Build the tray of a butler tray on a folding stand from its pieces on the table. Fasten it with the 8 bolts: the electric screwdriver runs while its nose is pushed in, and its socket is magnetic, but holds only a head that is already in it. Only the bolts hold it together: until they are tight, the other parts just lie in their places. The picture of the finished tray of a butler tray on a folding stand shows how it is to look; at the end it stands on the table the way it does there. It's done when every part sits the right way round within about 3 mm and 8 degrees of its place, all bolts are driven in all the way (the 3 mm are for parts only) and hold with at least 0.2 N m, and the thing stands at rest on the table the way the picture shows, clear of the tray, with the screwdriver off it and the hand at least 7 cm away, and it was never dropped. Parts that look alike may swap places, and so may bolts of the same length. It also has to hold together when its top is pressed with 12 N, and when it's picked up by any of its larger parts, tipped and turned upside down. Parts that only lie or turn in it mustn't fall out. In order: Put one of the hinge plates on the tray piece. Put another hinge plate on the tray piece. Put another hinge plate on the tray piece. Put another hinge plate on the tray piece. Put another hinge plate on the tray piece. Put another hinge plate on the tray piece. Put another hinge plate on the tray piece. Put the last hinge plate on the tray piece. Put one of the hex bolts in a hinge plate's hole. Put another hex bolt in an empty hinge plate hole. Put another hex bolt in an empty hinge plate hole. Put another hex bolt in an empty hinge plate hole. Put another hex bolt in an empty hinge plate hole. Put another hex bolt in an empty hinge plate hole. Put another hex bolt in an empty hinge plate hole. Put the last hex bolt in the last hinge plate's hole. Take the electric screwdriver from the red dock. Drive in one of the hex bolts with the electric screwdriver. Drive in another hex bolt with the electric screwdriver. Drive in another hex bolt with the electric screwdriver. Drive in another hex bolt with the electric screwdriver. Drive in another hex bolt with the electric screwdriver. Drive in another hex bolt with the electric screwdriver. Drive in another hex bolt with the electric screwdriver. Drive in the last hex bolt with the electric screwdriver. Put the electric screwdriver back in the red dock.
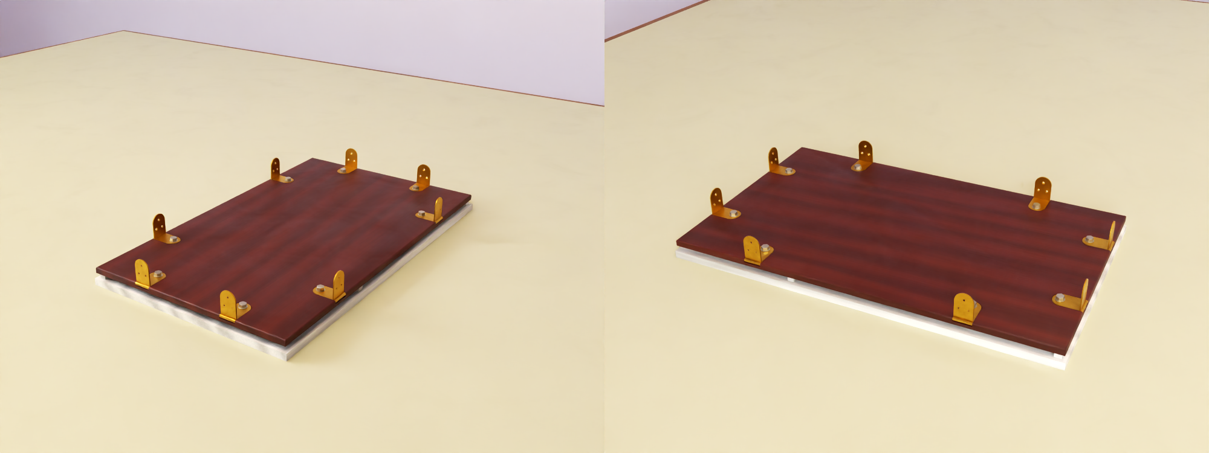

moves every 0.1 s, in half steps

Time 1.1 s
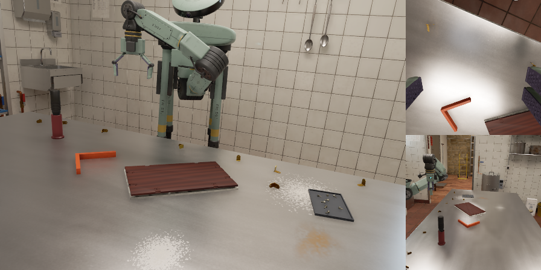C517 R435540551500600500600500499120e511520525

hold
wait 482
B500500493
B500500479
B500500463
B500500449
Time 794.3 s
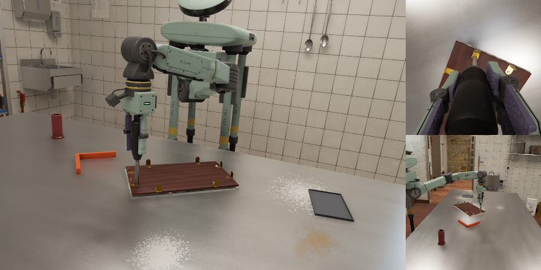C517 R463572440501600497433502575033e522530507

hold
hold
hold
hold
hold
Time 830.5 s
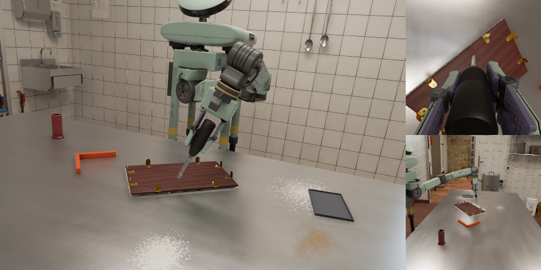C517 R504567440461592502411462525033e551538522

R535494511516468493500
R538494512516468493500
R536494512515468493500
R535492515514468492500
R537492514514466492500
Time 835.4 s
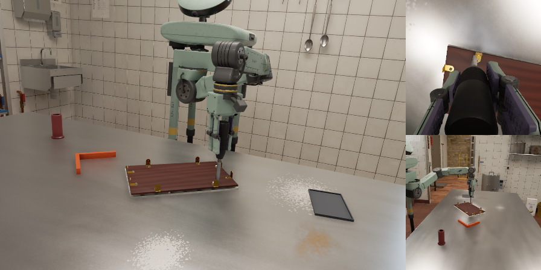C517 R519571449502600500413502451033e554522531

R496498500
R495496498
R497496497
R497498499
R500498500
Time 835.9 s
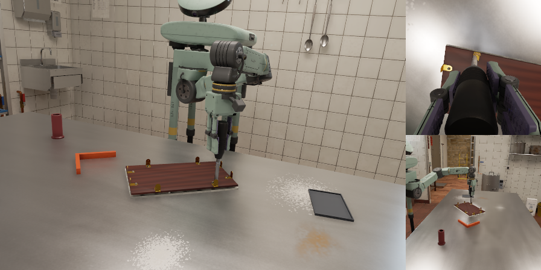C517 R518570449502600500413502451033e554522530

hold
R503490501
R501484502
R501484502
hold
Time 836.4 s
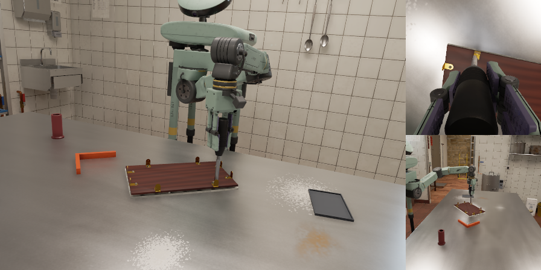C517 R519568449502600500413502451033e554521531

hold
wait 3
R502492499502500504500
R504482500504500514500
R513478501506500524500
R530486498507498530500
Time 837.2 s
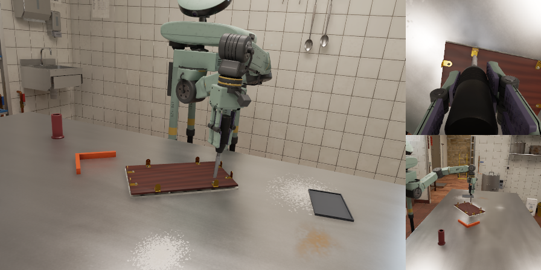C517 R520565449493600503413495451033e554523531

R538494496507498530500
R532498499507500525500
R520498500504502518500
hold
hold
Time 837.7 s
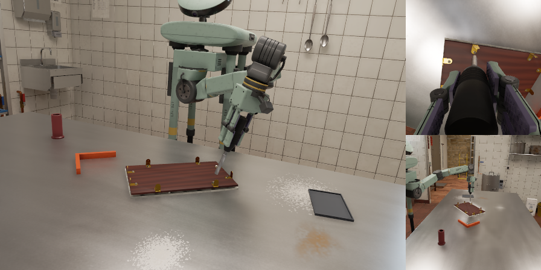C517 R527565448473596507416480450033e557529531

R500498500
hold
hold
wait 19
R489500500499500492500
R476502500498500481500
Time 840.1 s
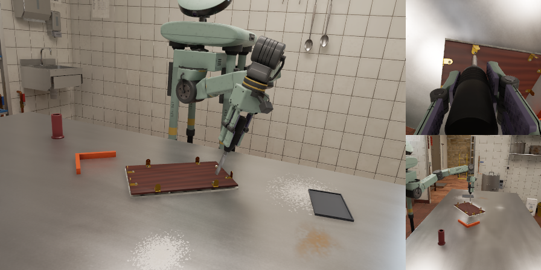C517 R526565448475597506415482450033e557528531

R466504502497500473500
R464506503495500469500
R465506505493500470500
R465506505495500469500
R473506503497500477500
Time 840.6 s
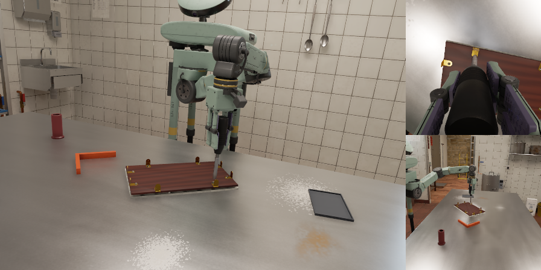C517 R517567449502600502413503450033e552521529

R483506501498500486500
R494506501
R496506502499500498500
R498506501
R500504500
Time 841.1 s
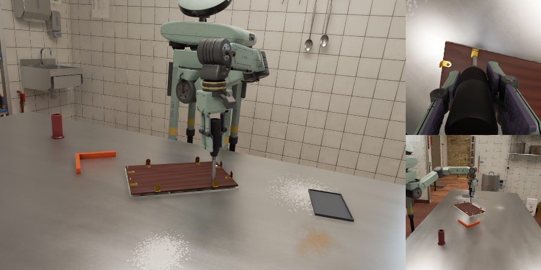C517 R515569449509600501414508450033e550520528

R502502499
hold
hold
R500500500
R498500501
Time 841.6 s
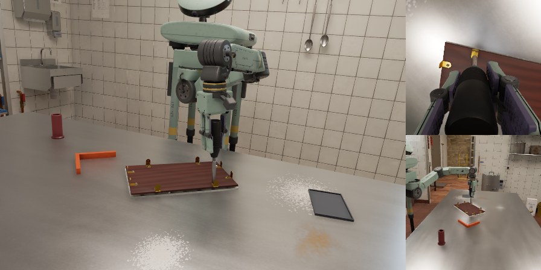C517 R515570449509600501414508450033e550520528

hold
R497500499
R496500500
R496500500500502500500
R494500501501504497500
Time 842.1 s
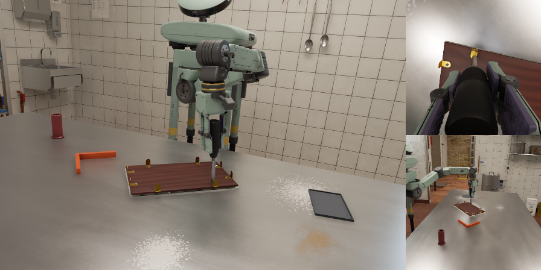C517 R514570449510600501413509451033e550520528

R490500498503512492500
R485500496505520487500
R481502496507526486500
R481502496509530485500
R483502497510532487500
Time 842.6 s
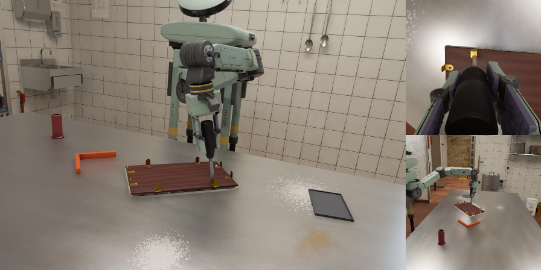C517 R510571448522598504408522468033e543519523

R486504498510534489500
R487504499511534491500
R487504499512536492500
R491504500513536494500
R493502499512534497500
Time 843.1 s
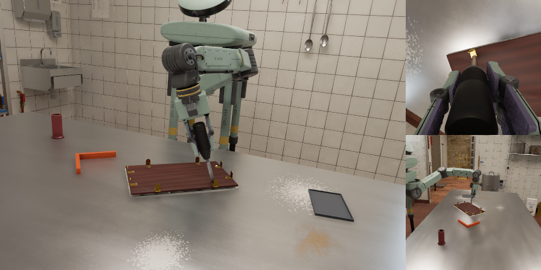C517 R507572448533594505406533502033e538519519

R495502498513534499500
R493502499514536498500
R493502499514536498500
R493502499515536500500
R495500498515534500500
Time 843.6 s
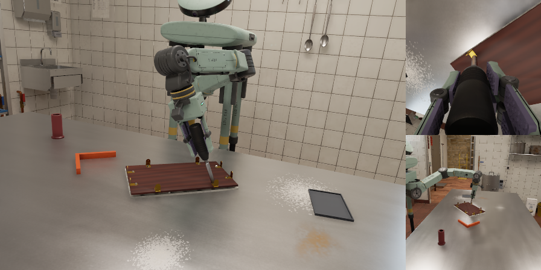C517 R506573447538592505413533536033e535519518

R495500498515534500500
R495500498515534500500
R496502500515534500500
R496502500513534501500
R498500501512530503500
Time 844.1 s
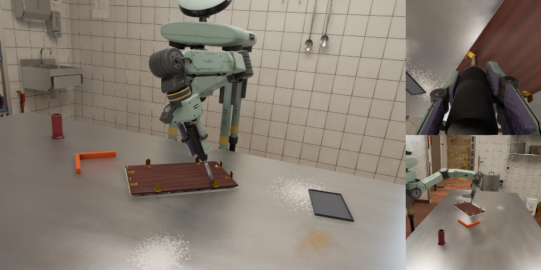C517 R505573447541591506430528566033e534520516

R501498502509524505500
R505496502505516506500
R509494500502508510500
R513492501500502515500
R517490503497500519500
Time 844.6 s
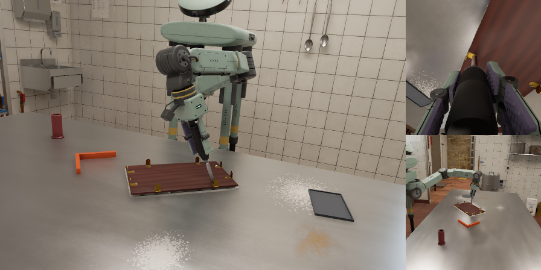C517 R506572447535594505437520575033e537521518

R520490506495500522500
R520490511490500522500
R519492513489500520500
R518494516488500518500e555514539
R515496515488502518500
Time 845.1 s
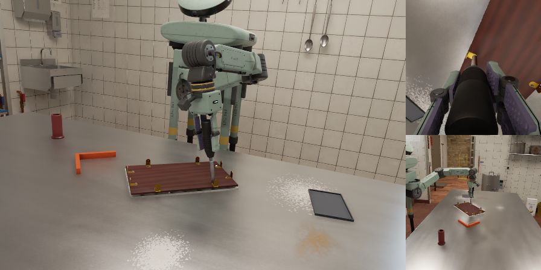C517 R512570450518598496435515574033e550522527

R512498512491502515500
R505498506495500509500
R501500502
hold
R500502500502500504500
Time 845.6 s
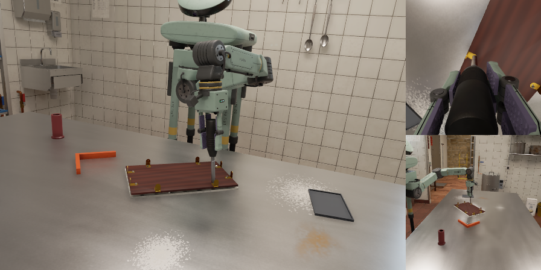C517 R514570452512599491434514574033e556524531

R500502500
R504500498503500507500
R510500493508500512500
R516500491509500516500
R516502491509500516500
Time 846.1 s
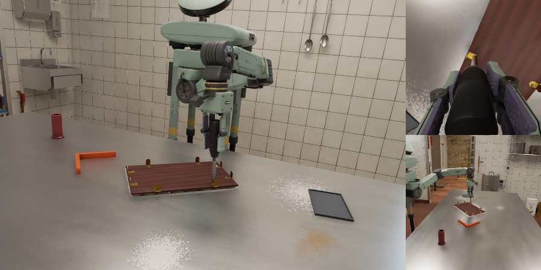C517 R516570450505600495433507574033e556526531

R510502493505500511500
hold
hold
hold
R500502500501500502500
